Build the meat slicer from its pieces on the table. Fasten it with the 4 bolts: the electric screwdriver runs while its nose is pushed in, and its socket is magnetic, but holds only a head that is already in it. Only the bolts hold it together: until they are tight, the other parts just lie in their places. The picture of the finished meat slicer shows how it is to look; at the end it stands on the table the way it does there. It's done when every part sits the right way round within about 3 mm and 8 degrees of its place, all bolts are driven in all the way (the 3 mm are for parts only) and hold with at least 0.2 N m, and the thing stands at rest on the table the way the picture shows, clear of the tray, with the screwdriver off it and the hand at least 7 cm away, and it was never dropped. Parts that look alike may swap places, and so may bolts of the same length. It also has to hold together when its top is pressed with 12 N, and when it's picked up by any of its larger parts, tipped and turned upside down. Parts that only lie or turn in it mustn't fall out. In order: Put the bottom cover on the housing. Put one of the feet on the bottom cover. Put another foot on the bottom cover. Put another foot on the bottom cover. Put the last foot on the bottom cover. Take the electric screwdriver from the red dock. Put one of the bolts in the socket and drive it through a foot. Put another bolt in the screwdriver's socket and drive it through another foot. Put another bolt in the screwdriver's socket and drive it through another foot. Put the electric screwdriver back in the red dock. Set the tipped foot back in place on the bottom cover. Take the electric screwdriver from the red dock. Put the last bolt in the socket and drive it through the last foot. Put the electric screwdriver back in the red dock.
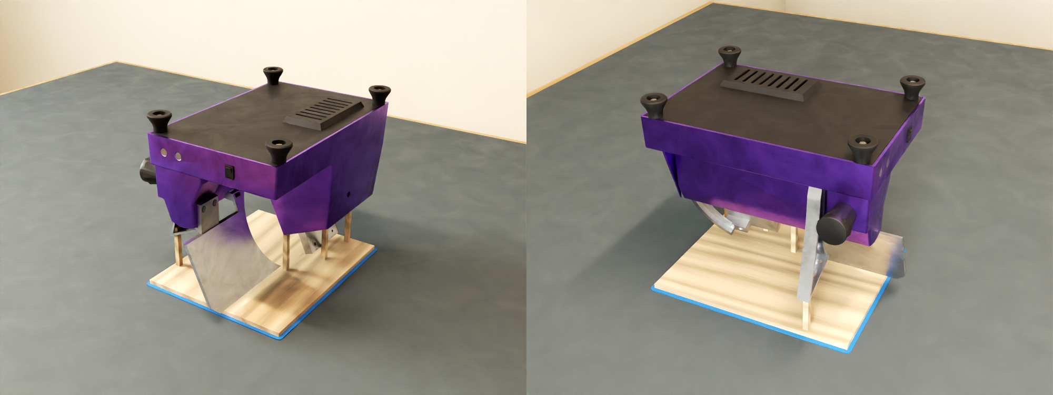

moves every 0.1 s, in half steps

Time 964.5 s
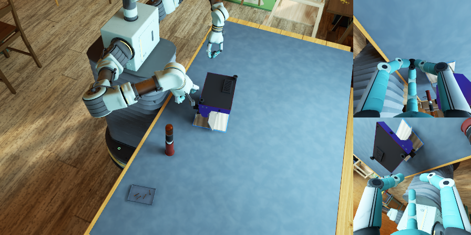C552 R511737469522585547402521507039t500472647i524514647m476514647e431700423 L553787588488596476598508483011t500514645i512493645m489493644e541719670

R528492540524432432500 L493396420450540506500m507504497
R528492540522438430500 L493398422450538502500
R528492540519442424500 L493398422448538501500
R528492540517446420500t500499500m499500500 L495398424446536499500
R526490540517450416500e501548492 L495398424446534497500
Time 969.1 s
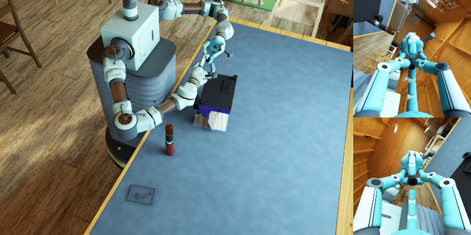C552 R536732513541500591500600500041t500471647i525514647m475514647e452734422 L539732519458500409579450464011t500514645i512493645m489494645e556743642

R506498518 L496498500
hold
Lm506504496
hold
Rt500504500i497498500m503498500
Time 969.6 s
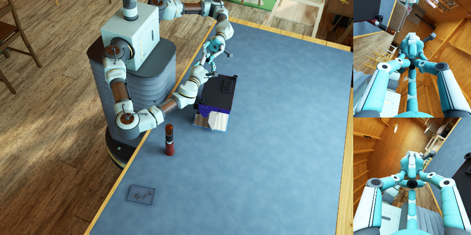C552 R537732515542500591500600500041t500471647i525514647m475514647e454734423 L539732519458500409579450464011t500514645i512493645m489494645e556743642

Rt500512500i489494500m511494500
Rt500513500i489494500m511494500
Rt500503499i496498499m504498499
R498498502t500506497i492496496m508496496
Rt500506497m507496496
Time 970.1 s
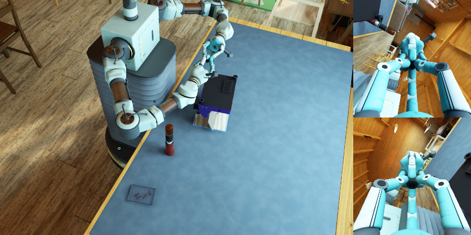C552 R537732515542500591500600500019t500482646i515509646m485509646e454734423 L539732519458500409579450464011t500514645i512493645m489494644e556744642

Ri493496497
hold
hold
hold
hold
Lm506504497
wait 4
Lt500496499i496503498m504503498
Lt500499500i499501500m501501500
Lt500501500i501499500m499499500
Lt500503500i502499500m498499500
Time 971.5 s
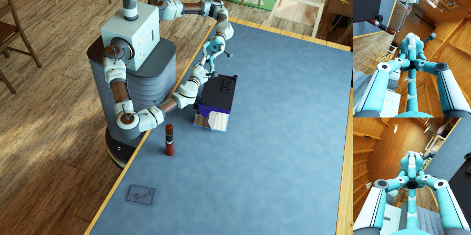C552 R537733515542500591500600500018t500483646i515508646m485508646e454734423 L539732519458500409579450464012t500514646i513493645m488493645e556743642

Lt500504499i503498499m497498499
Rm506497498 Lt500506500i505497500m495497500
Lt500506501i505497501m494497501
Li504498501m495497501
L498498502t500503501i503498501m496498501
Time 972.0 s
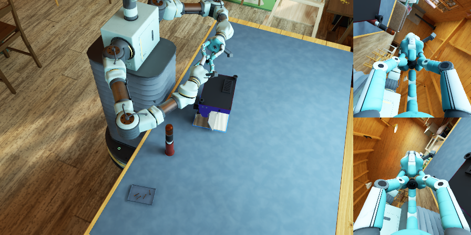C552 R537733515542500591500600500017t500483646i515508646m485508646e454734423 L539732519458500409579450464027t500522646i518489645m482490645e556743642

L501498506i502499501
L505498516
L513498535
L519498551
L521498554
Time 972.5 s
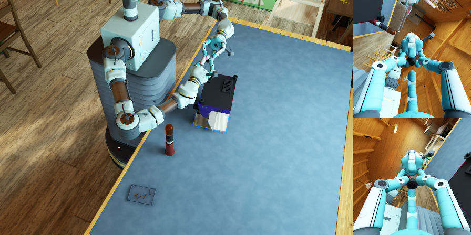C552 R537733515542500591500600500017t500483646i515508646m485508646e454734423 L541732523458500409579450464031t500523646i520488646m480489646e555744646

L518498547
L511498529
hold
hold
hold
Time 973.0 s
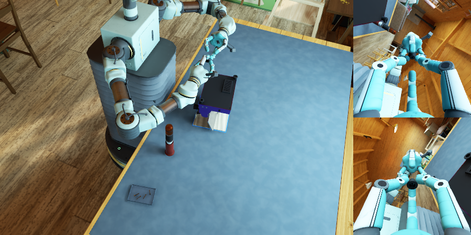C552 R537733515542500591500600500017t500483646i515508646m485508646e454734423 L543733529458500409579450464031t500523646i520488646m480489646e552745651

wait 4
Rm506497497
hold
hold
hold
Ri494497498
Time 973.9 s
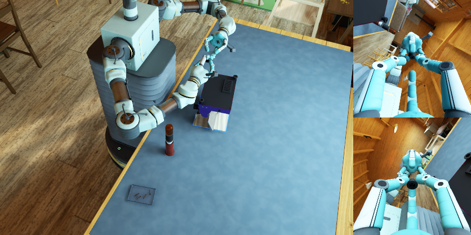C552 R537733515542500591500600500017t500483646i515508646m486508646e454734423 L543733529458500409579450464031t500523646i520488646m480489646e552745651

hold
hold
R502500496496500504500i494497497 L501496508506500499500
R507504489489500509500 L504496518514500501500
R514510479478500520500 L511498535530500503500
